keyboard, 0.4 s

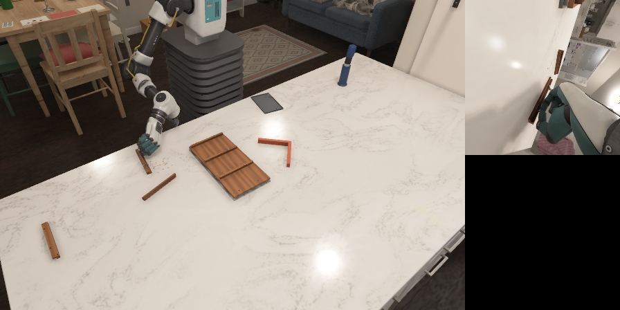R -369 814 925, -77 50 -39, 49 7 -87, 0, tips 17 40 106, 19 52 108, 7 44 71, -10 40 64, -22 39 58. Base. Camera 832, -1 67 74, 100 1 0

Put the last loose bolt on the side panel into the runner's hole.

> f4
